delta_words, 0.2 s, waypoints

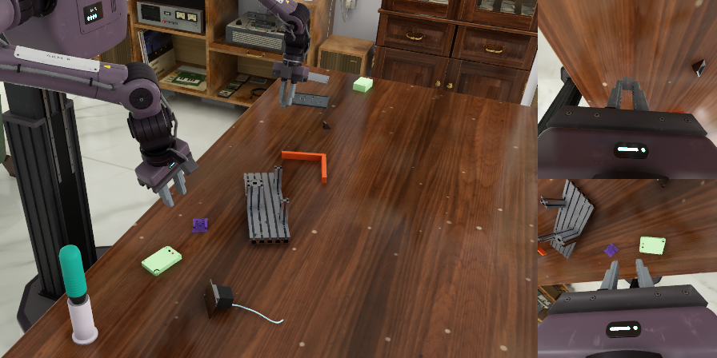R -169 685 987, 13 95 28, -56 30 -77, 30. L 91 805 1731, -13 95 -28, 88 -2 -47, 17. Base. Camera 873, 2 54 84, 100 -4 0

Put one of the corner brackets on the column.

R right 15 up 12 away 32 tipaway 15 cw 10 tipright 2 L left 14 up 20 near 47 tipnear 6 cw 1 tipleft 1 close 17 B500500500
